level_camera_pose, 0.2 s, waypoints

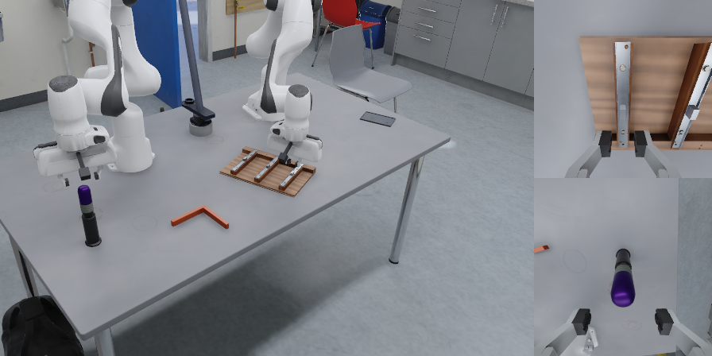R -484 756 1151, 1 100 -1, -88 0 -48, 70. L 134 907 1537, 1 100 1, -89 0 46, 24. Camera 986, 2 54 84, 100 -4 0
R379689538501600499412500452070 L533727634501600501411500546024

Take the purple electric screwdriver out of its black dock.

R379691538 L533727634500600500411500546024
